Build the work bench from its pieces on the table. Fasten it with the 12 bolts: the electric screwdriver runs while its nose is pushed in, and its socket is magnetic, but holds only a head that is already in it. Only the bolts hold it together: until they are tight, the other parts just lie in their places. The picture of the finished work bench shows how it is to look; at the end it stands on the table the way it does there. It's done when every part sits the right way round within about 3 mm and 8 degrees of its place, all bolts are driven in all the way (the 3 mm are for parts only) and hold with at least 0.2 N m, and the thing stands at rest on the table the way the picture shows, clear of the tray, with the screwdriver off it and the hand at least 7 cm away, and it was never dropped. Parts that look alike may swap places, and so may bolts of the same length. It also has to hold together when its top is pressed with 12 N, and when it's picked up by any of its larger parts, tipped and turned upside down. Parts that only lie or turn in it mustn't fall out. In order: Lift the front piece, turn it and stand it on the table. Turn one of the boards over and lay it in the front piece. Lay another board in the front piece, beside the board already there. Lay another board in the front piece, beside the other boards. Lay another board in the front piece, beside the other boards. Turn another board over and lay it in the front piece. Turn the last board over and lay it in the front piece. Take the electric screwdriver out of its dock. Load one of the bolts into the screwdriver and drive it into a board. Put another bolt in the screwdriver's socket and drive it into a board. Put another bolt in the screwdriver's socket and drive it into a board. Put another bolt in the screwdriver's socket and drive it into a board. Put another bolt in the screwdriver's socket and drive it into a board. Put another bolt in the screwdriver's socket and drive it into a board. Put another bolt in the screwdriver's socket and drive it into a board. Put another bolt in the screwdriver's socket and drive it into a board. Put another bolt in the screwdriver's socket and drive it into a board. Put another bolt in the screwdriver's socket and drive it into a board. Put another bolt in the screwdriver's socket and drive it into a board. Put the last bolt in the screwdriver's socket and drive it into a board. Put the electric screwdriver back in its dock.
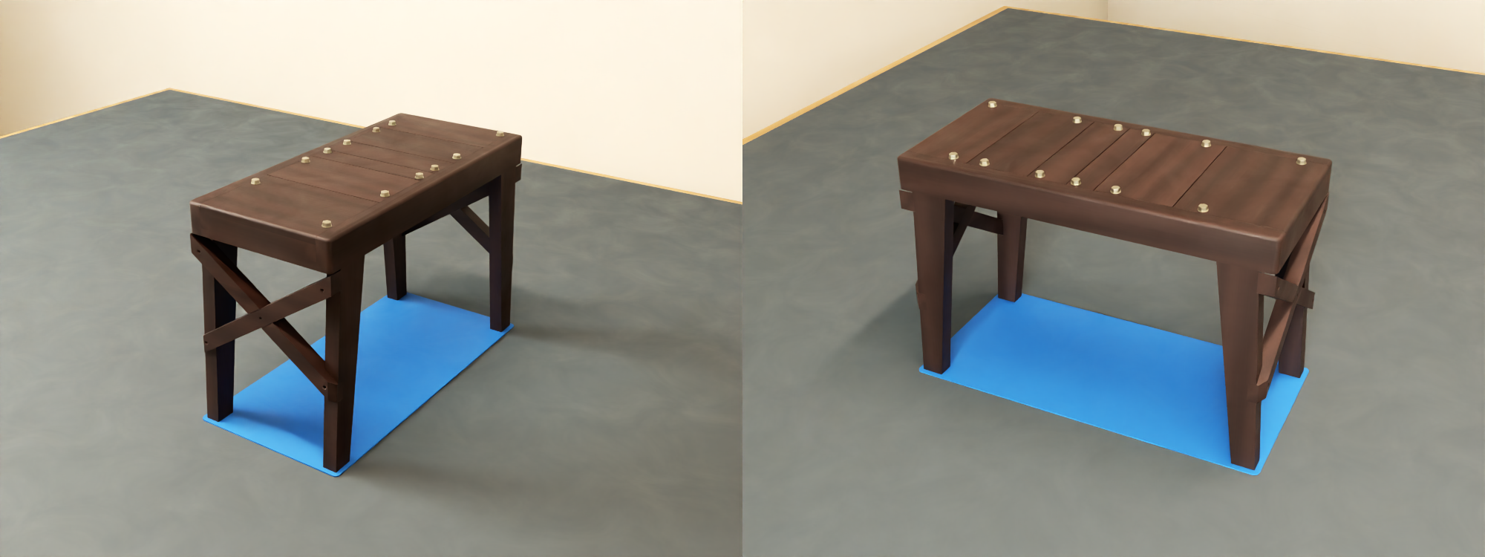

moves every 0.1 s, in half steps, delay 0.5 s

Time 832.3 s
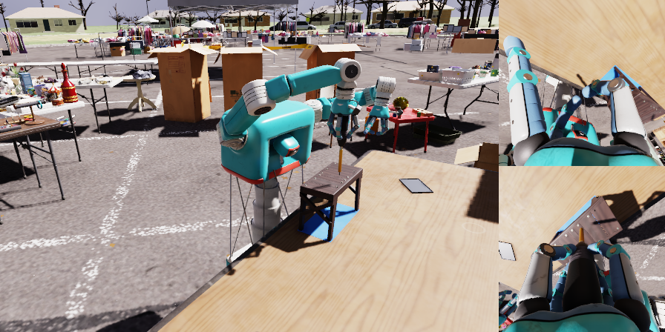C523 R573594525501600501417500556028t500480622i521500623m500521622r480500622e502560524 L635620616491599492570500429008t500511611i591500613m500489611r404500609e652591687

Rt501523487m504468479
Rt501523487m504468479
Rt501523487m504468479
Rt501523487m504468479
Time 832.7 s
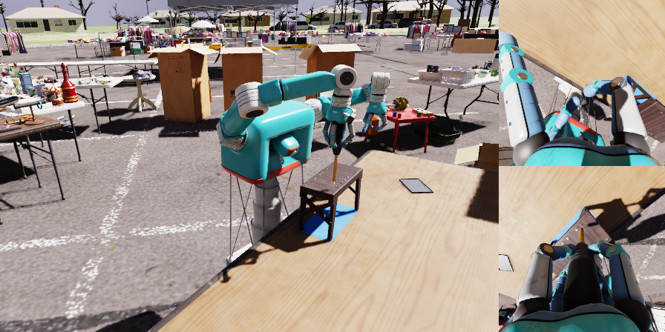C523 R569599519499600500419499559028t500480622i521500623m500521622r480500622e499562521 L636617621500600500569500428011t500512611i597500608m500488611r404500609e651586688

Rt501523487m504468479
Rt501523487m504468479
Rt501523487m504468479
Rt501523487m504468479
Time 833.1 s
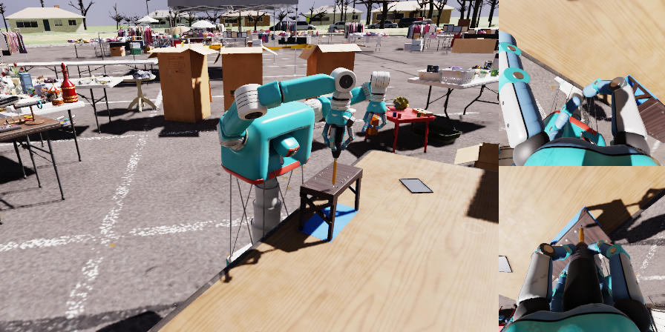C523 R569600518499600500419499559028t500480622i521500623m500521622r480500622e498562521 L636616621500600500570500428011t500512611i596500608m500488611r404500609e651586688

Rt501523487m504468479
Rt501523487m504468479
Rt501523487m504468479
Rt501523487m504468479
Rt501523487m504468479
Rt501523487m504468479
R498498499t501523487m504468479
R499500494t501523487m504468479
R499502494t501523487m504468479
R498500499t501523487m504468479
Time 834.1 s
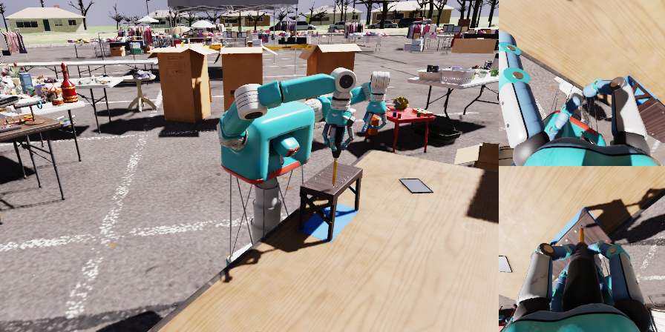C523 R569600519499600500419499559028t500480622i521500623m500521622r480500622e499562521 L636617621500600500570500428011t500512611i596500608m500488611r404500609e651586688

R498502503t501523487m504468479
R498502503t501523487m504468479 L499496502
R499502502t501523487m504468479
Rt501523487m504468479
